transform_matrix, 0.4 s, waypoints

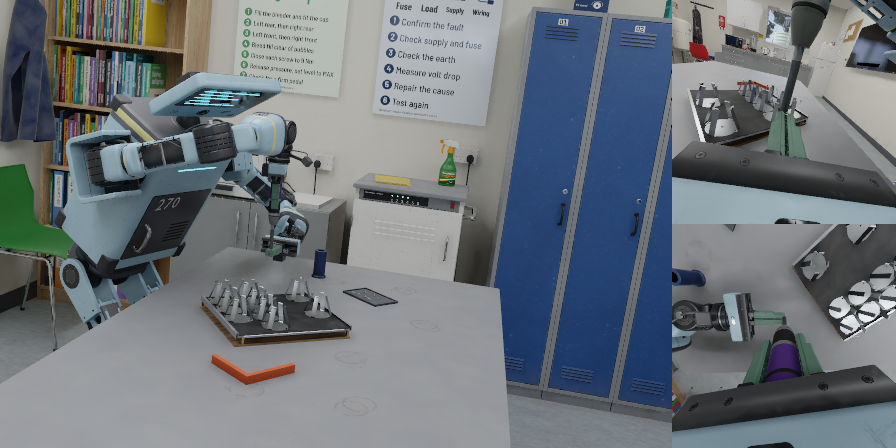R 383 94 272, 1 1 -100, 47 -88 0, 33. L 377 103 123, 24 -97 0, -97 -24 0, 2. Base. Camera 1483 -1686 649, -44 88 -20, 88 47 11
right matrix: 0.885 0.466 0.008 0.383 0.466 -0.885 0.006 0.094 0.010 -0.002 -1.000 0.272; gripper: 0.033
left matrix: -0.004 -0.970 0.243 0.377 -0.001 -0.243 -0.970 0.103 1.000 -0.004 0.000 0.123; gripper: 0.002
base: 0.000 0.000 0.000

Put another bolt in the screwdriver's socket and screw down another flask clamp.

right matrix: 0.865 0.502 0.008 0.384 0.502 -0.865 0.004 0.097 0.009 0.001 -1.000 0.271; gripper: 0.000
left matrix: -0.003 -0.970 0.244 0.377 0.003 -0.244 -0.970 0.102 1.000 -0.003 0.004 0.125; gripper: 0.000
